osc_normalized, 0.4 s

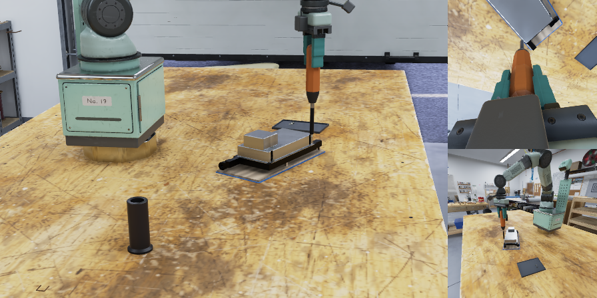R 517 18 252, 0 0 -100, -50 86 0, 32. Camera 637 -1728 570, -19 94 -30, 98 19 -2

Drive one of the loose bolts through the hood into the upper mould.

[0.009, 0.003, -0.098, 0.000, 0.000, 0.000, 0.99]
